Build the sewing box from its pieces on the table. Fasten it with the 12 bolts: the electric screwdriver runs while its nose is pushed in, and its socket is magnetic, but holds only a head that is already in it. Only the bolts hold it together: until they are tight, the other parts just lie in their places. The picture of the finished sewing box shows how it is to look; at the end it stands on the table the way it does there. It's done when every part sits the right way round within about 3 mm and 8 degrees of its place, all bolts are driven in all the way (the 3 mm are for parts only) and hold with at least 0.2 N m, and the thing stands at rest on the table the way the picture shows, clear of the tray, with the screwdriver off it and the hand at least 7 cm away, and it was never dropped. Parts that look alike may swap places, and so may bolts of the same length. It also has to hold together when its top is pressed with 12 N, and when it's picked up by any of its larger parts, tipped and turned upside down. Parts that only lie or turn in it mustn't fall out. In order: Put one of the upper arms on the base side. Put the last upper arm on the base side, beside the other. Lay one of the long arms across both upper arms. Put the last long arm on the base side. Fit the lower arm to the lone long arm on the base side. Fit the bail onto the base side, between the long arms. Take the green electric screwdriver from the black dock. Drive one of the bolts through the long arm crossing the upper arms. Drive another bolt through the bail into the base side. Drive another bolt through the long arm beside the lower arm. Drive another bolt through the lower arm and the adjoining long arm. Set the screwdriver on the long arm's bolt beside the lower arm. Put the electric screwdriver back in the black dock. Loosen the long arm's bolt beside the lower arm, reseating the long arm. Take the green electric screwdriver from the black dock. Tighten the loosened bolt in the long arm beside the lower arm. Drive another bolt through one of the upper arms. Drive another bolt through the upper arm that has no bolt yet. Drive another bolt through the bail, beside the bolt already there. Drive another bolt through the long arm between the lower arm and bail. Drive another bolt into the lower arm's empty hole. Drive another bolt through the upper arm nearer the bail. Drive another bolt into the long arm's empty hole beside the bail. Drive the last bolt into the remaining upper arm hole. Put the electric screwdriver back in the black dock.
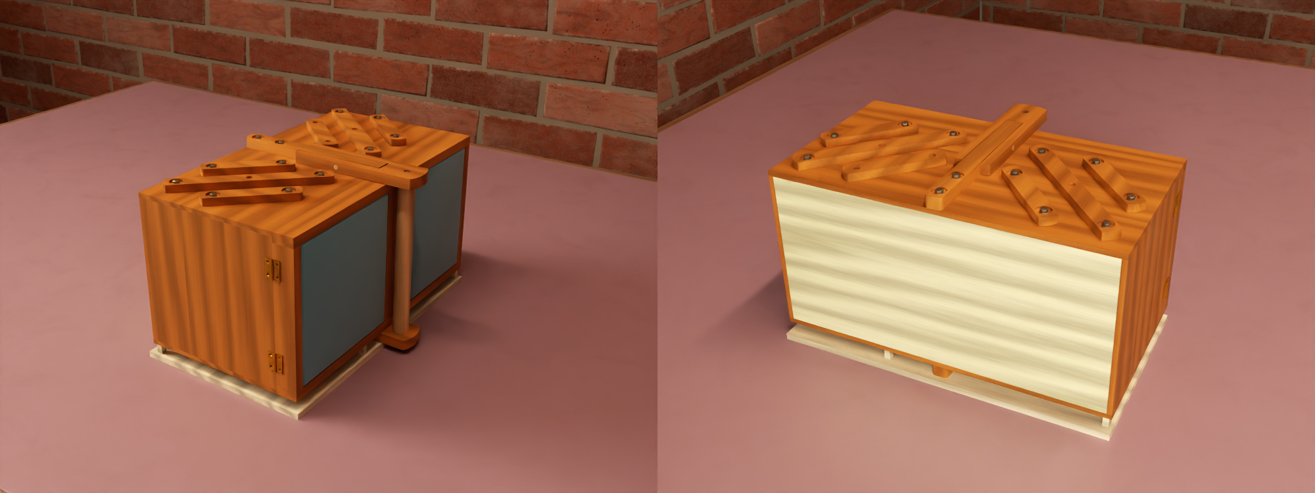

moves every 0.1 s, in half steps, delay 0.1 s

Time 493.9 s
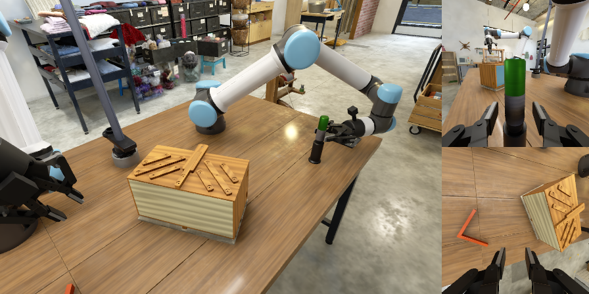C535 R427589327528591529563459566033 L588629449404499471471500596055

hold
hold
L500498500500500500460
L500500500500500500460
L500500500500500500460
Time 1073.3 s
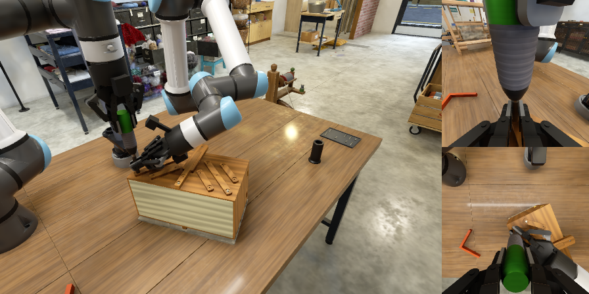C535 R438578381500600502569499573031 L438608381412543482480499598009

hold
hold
hold
hold
hold
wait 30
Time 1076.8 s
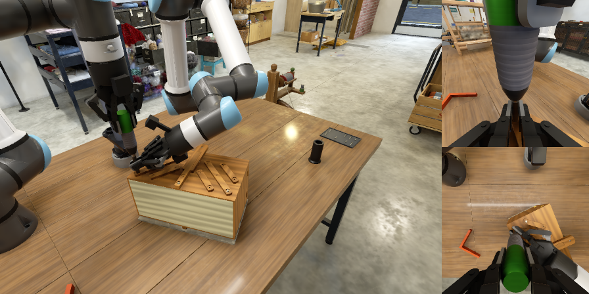C535 R438578381500600502569499573031 L438607381412543482480499598009

hold
hold
hold
hold
hold
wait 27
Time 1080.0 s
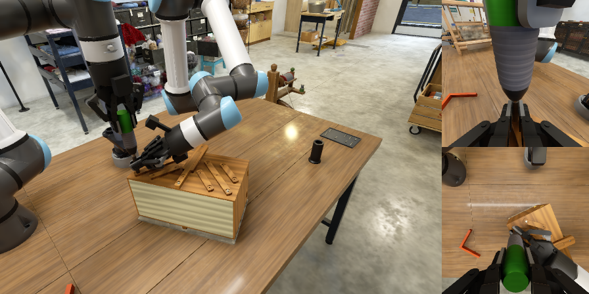C535 R438578381500600502569499573031 L438607381412543482480499598009

hold
hold
hold
hold
hold
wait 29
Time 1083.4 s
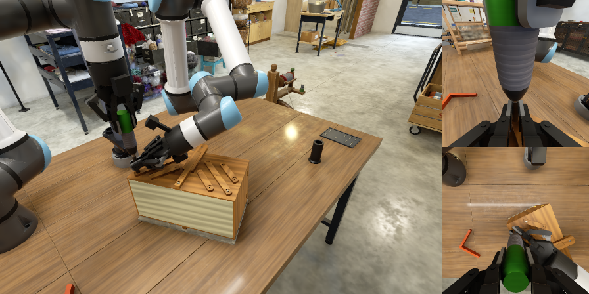C535 R438578381500600502569499573031 L438607381412543482480499598009

hold
hold
hold
hold
hold
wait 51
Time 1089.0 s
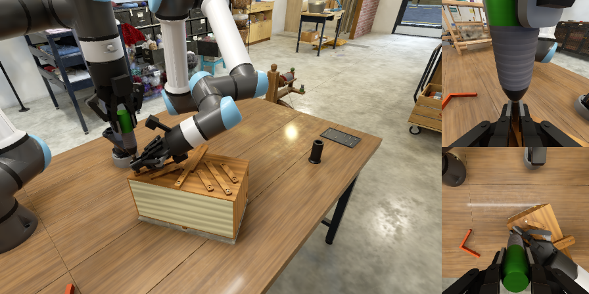C535 R438578381500600502569499573031 L438607381412543482480499598009

hold
hold
hold
hold
hold
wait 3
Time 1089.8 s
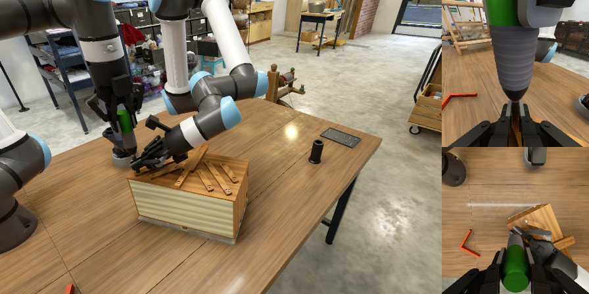C535 R438578381500600502569499573031 L438607381412543482480499598009

hold
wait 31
L501500501500500500514
L501500501500500500511
hold
hold
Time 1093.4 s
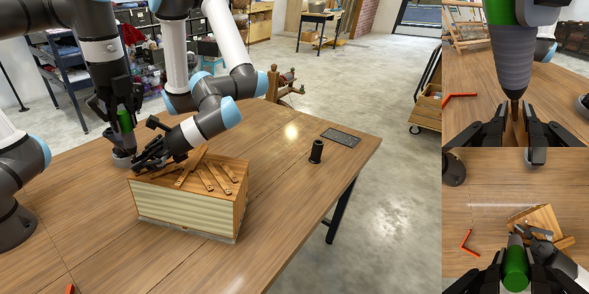C535 R438578381500600502569499573031 L438608381412543482480499598023

hold
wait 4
L500498500
R499504499 L500496500
R500504500 L500490500
R500504500 L501488499
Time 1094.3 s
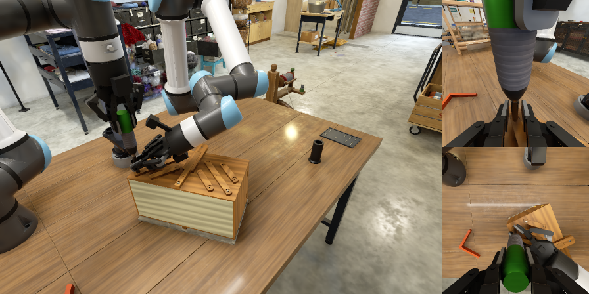C535 R438577381500600502569498573031 L438607381412543482480499598020

R500504500 L501486499
R500502500 L501486501
R499500501 L501488501
L501492499
hold
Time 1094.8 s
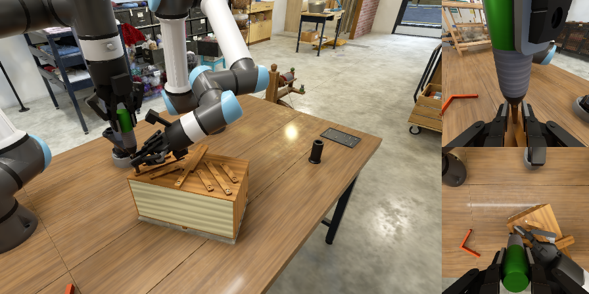C535 R438577381500600502569499573031 L438603381412543482480499598020

R499502499
hold
hold
hold
hold
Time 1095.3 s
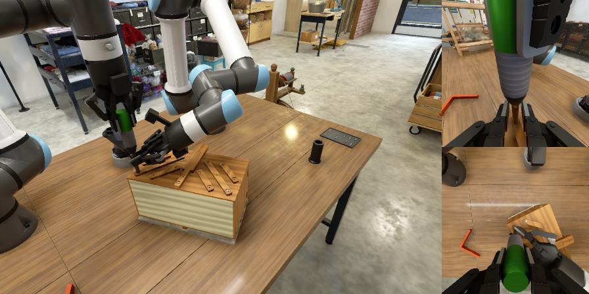C535 R438577381501600502569498573031 L439603381412543482480499598020

hold
hold
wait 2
L500500500500500500480
hold
hold
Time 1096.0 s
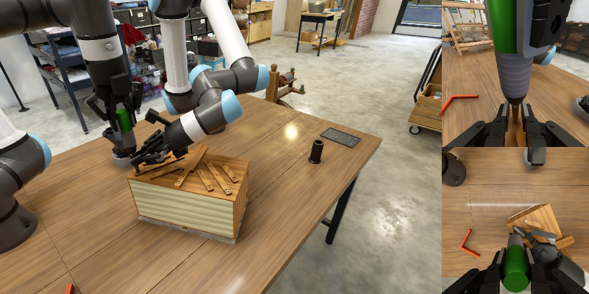C535 R438577381501600502569498573031 L439603381412543482480499598010

hold
hold
hold
hold
hold
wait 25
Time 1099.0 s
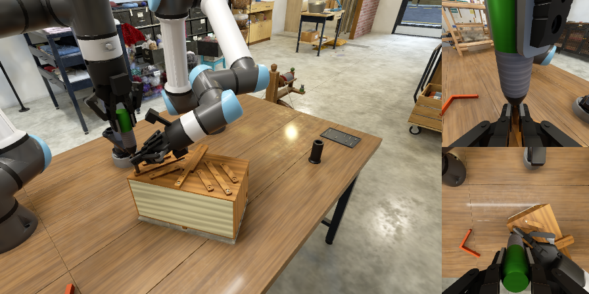C535 R438577381501600502569498573031 L439603381412543482480499598009

hold
hold
hold
hold
hold
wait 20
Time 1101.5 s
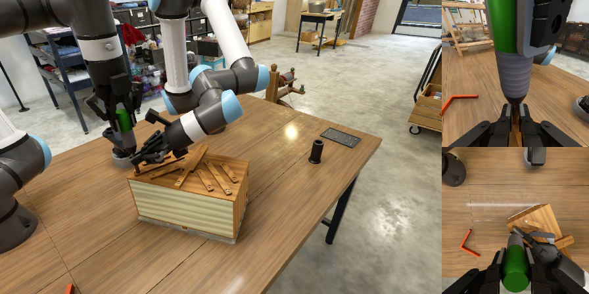C535 R438577381501600502569498573031 L438603381412543482480499598009

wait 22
R500502500499500501515
R500502500499500501505
hold
hold
R500500500
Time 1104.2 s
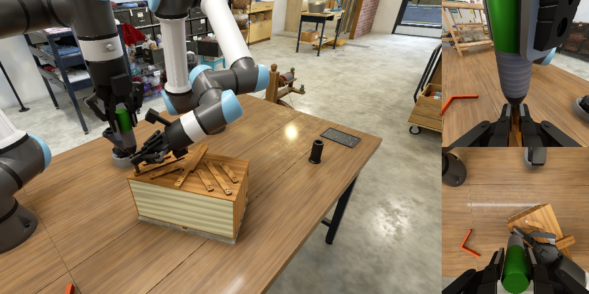C535 R438577381500600501569499573036 L438603381412543482480499598009

hold
R500500500500500500508
hold
hold
hold
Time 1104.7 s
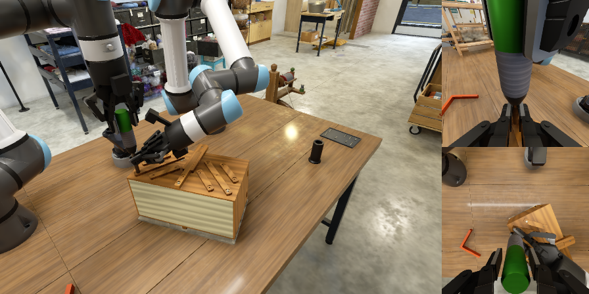C535 R438577381500600501569499573044 L438603381412543482480499598009

R500500500500500500506
hold
hold
hold
hold
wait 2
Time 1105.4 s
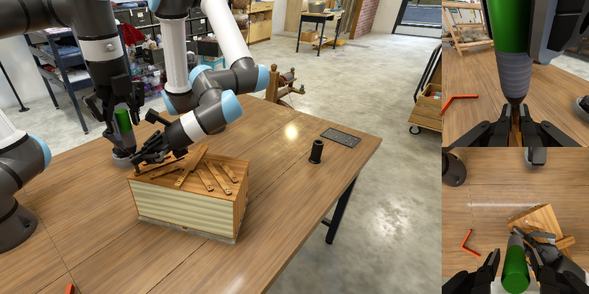C535 R438577381500600501569499573050 L438603381412543482480499598009

hold
hold
hold
hold
hold
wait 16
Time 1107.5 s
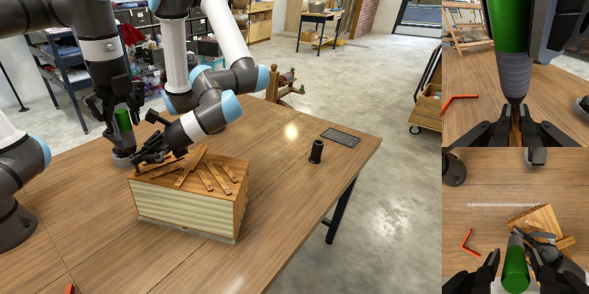C535 R438577381500600501569499573050 L438603381412543482480499598009

hold
hold
hold
hold
hold
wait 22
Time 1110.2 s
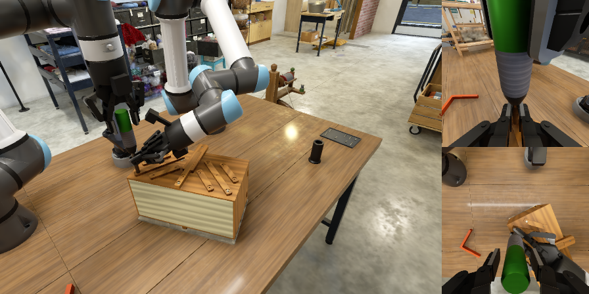C535 R438577381500600501569499573050 L438603381412543482480499598009

hold
hold
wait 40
R500498500
R500494500
R500488500
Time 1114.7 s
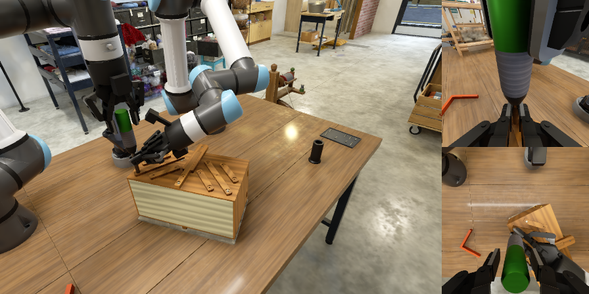C535 R438577381500600501569499573050 L438603381412543482480499598009

R500480500
R500468500
R497456500
R495448494506504500500
R491444487513508502500
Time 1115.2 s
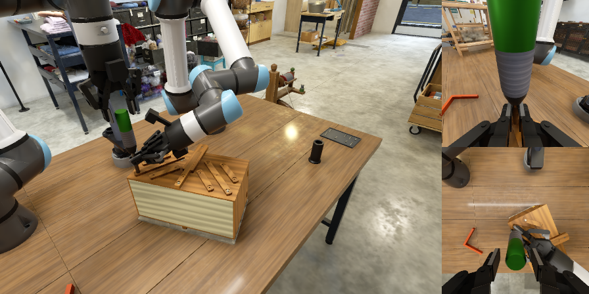C535 R437568381500600502569498572050 L438603381412543482480499598009

R485448478521512505495
R480454467528518507500
R476468459537522507497
R475484455544526509500
R476502457548528510495
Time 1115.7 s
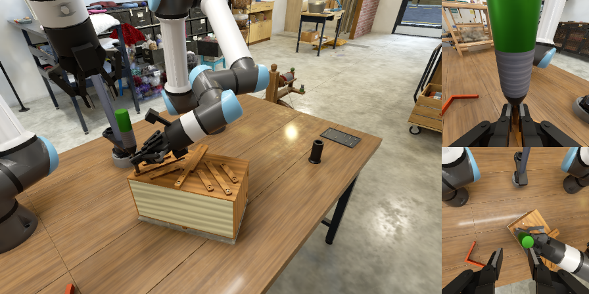C535 R432556373499596527580484558041 L438603381412543482480499598009

R482520465549530509500
R487538477549530509495
R492552488548528510500
R496562493546528509495
R499564496546530509500
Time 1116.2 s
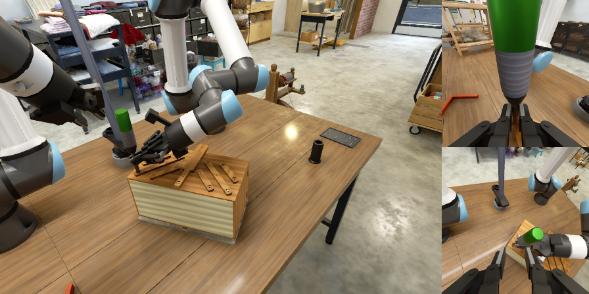C535 R428568366507572570594472520028 L438603381412543482480499598009

R499566499546530509494
R497570497545528507500
R497570497545528507500
R500572494546530509500
R503570494545528507500
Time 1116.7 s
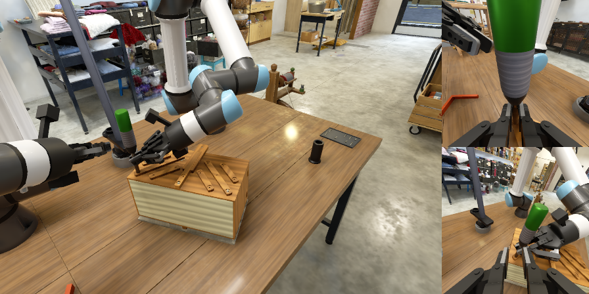C535 R428587365525536590596479481022 L438603381412543482480499598009

R502570496545528507500
R501564499539526507500
R506558503535522506500
R508548509527518505500
R508538514518512505500
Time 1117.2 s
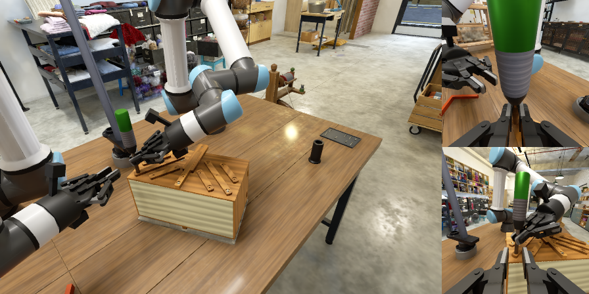C535 R429603365544505590590495457022 L438603381412543482480499598009

R509528522510506502500
R513520529503504500500
R515516527
R512512525499500501500
R509508519
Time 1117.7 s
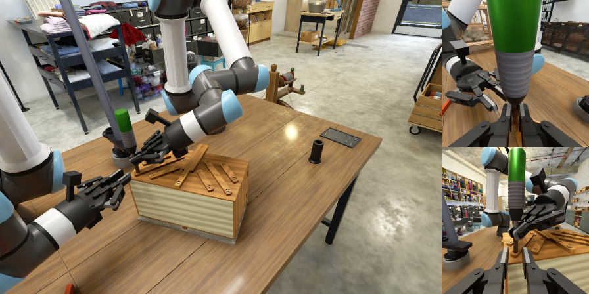C535 R432609371548500588588499452022 L438603381412543482480499598009

R507504513
R504502507
hold
R500500500
hold
hold
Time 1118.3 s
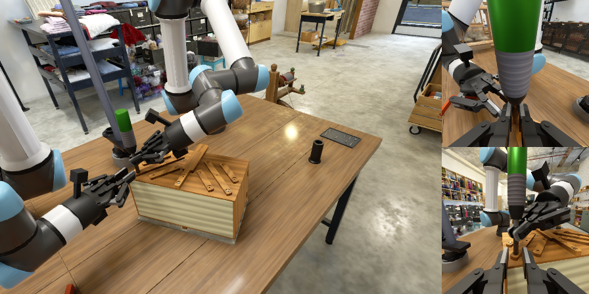C535 R434610374548500588588500452023 L438603381412543482480499598009

hold
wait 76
R503502503
R505502506
R505502509
R505504512
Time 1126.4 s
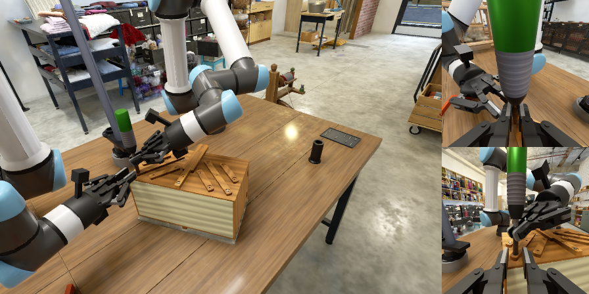C535 R434611375548500588588499452022 L438603381412543482480499598009

R507504513
R507502513
R508500512
R507498510
R507498510
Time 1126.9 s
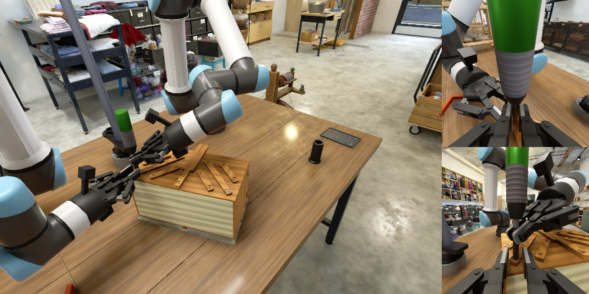C535 R436611378548500588588499452022 L438603381412543482480499598009

R505500509
R504500507
R504500507
hold
hold
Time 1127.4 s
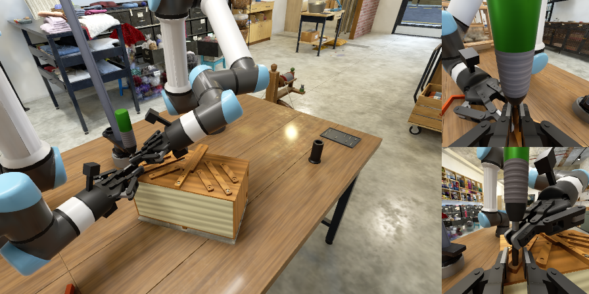C535 R438611380548500588588499452023 L438603381412543482480499598009

hold
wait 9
R500500500500500500478
hold
R499500499
hold
